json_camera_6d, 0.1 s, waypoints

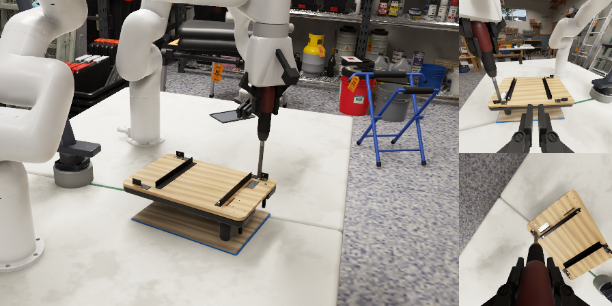R 81 -110 1067, -3 93 37, -90 13 -41, 33. L 42 -113 1269, -50 49 -71, -86 -25 44, 8. Camera 610, 5 -91 -40
{"right": {"position": [0.081, -0.110, 1.067], "rotation": [0.427, 0.353, -0.833, -0.904, 0.131, -0.407], "gripper": 0.033}, "left": {"position": [0.042, -0.113, 1.269], "rotation": [-0.039, -0.838, -0.544, -0.864, -0.245, 0.439], "gripper": 0.008}}

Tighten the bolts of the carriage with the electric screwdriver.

{"right": {"position": [0.081, -0.109, 1.067], "rotation": [0.431, 0.353, -0.830, -0.901, 0.133, -0.412], "gripper": 0.000}, "left": {"position": [0.042, -0.113, 1.269], "rotation": [-0.039, -0.837, -0.546, -0.864, -0.246, 0.438], "gripper": 0.009}}
